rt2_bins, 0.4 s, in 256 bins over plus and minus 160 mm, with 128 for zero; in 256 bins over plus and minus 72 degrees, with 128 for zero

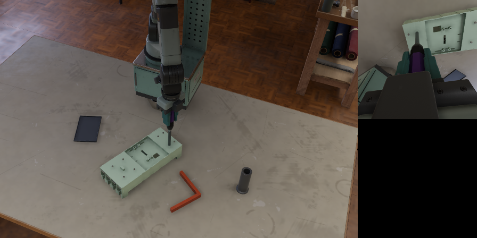R 325 139 221, 0 0 -100, 92 -40 0, 27. Camera 1345 531 1347, -66 -23 -72, -37 93 4

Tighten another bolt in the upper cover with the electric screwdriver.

0 128 128 126 128 128 128 255
